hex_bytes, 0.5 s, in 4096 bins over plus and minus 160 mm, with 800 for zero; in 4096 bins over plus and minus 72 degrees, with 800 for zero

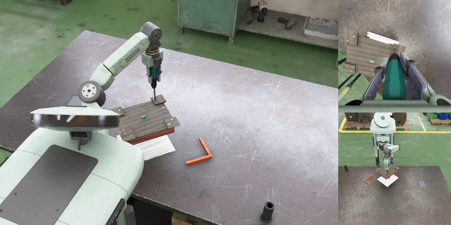R -87 1118 1411, 0 100 0, 76 0 65, 27. Base. Camera 1448, -1 69 73, 100 1 0

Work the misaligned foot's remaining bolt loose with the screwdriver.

80580585F800800800FFF800800800
